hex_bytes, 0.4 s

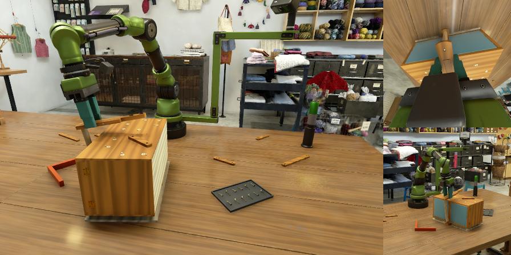R -270 194 609, 19 98 0, 1 0 100, 31. Camera 400, 0 33 95, 100 -1 0

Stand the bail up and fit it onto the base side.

7D28068937FC7BD7E6FFF
